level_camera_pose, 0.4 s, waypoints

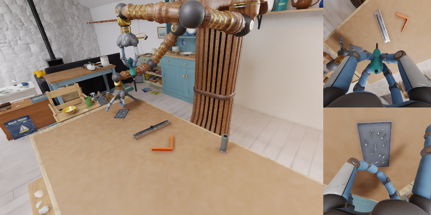R -414 683 1291, -3 100 4, -57 -5 82, 4, tips 0 -12 163, 146 0 157, 0 12 163, -146 0 158. L -208 232 1009, 1 100 0, 82 0 -57, 29, tips 0 22 178, 24 -1 178, 1 -27 178, -24 0 178. Base. Camera 737, -4 49 87, 100 7 0
R397671573497600504443495582004t500500500i500500500m500500500r500500500 L448558502501600500582500443029t500500500i500500500m500500500r500500500 B500500500

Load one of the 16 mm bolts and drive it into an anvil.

Ri500500501 L445558503500600500582500443015t501470481i461500473m498546465r542496470
